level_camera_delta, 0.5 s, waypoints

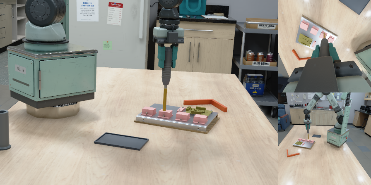R 107 283 1554, 0 100 1, -95 0 -31, 31. Camera 502, 1 24 97, 100 -4 0

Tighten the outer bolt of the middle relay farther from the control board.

R501514502499500500469
